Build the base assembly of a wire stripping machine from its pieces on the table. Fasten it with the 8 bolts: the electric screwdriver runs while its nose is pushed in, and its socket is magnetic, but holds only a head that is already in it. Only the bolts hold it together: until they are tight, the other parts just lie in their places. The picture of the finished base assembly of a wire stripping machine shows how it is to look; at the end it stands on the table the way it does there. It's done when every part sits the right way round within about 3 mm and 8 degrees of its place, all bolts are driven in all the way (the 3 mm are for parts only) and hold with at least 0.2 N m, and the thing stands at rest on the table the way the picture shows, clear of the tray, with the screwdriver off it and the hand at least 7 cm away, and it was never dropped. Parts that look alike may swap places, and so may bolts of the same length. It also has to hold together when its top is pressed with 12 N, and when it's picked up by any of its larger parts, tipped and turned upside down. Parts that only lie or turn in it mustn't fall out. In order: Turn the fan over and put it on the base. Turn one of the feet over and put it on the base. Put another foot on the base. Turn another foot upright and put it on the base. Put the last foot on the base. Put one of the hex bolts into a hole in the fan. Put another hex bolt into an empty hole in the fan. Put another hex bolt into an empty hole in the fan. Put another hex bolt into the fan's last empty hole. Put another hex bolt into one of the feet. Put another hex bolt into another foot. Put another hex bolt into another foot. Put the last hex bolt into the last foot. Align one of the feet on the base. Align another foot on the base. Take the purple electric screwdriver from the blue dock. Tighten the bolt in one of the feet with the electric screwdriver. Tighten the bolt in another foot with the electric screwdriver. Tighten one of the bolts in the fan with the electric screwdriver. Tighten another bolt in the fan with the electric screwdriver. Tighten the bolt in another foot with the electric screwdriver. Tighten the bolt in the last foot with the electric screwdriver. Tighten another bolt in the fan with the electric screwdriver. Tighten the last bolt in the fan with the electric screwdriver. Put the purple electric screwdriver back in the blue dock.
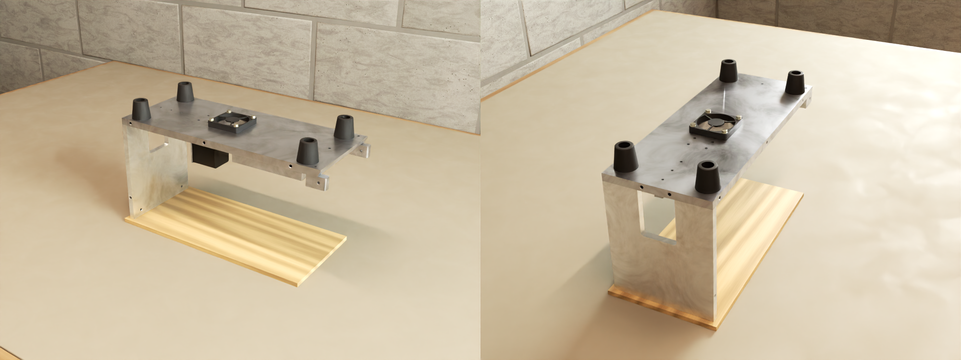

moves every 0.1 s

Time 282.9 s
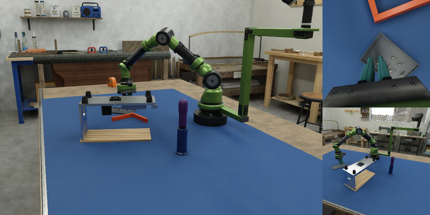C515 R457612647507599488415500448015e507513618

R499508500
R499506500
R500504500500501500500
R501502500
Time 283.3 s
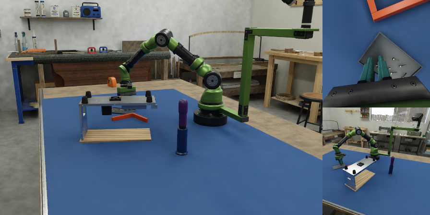C515 R456615647507599488414500449015e506514618

R501501501
hold
R500500500500500500491
hold
hold
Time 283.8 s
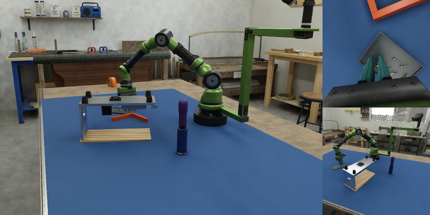C515 R457615647507599488414500449015e506514618

hold
hold
hold
hold
R500497500
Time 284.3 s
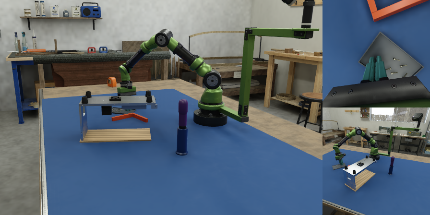C515 R457615647507599488414500449006e506514618

R500493500
R500490500
R500491500
R500494500
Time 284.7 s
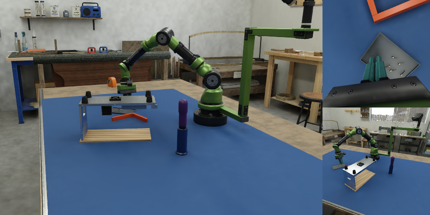C515 R457612647507599488414500449006e507512618

hold
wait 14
R500500499
R499497494498500499500
R499493486494500498500
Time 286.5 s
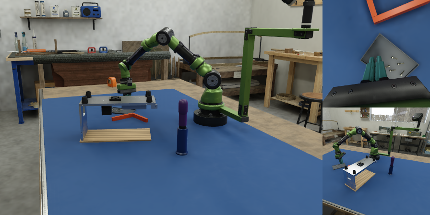C515 R456611646508599487414500449006e507512618

R498487475490501495500
R497482464486501493500
R496479459484501492500
R496476459483502492500
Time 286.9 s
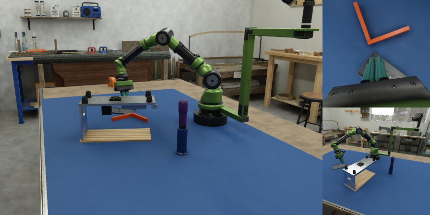C515 R456605634515594471413498450006e507513618

R496475460483502492500
R497475461483502492500
R497474460483502492500
R497474459482501492500
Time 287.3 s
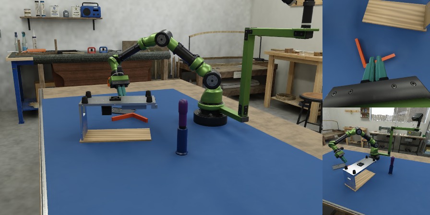C515 R454592614526579445412497454006e506515619

R497475459482501492500
R496476460483502492500
R496475459483502491500
R496474459482501492500
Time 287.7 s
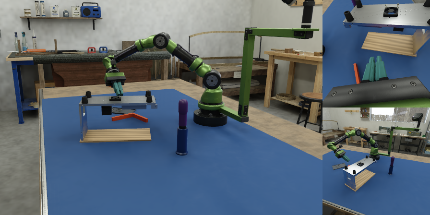C515 R453582598533561428410497456006e503518619

R496475459482502492500
R497476460483502492500
R496476461483501492500
R495477461483502492500
